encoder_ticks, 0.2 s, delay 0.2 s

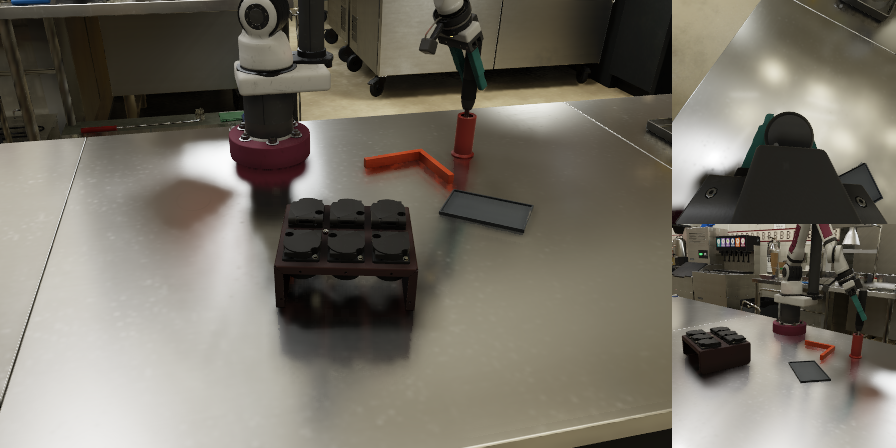R joints -64 18 122 43 34 -102, 90 406 158, -20 46 -87, 91 41 1, 30. Camera 1201 -133 531, -84 19 -51, 22 98 1
1315,2256,3436,2537,2433,887,30

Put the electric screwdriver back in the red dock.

1315,2258,3437,2540,2429,886,1
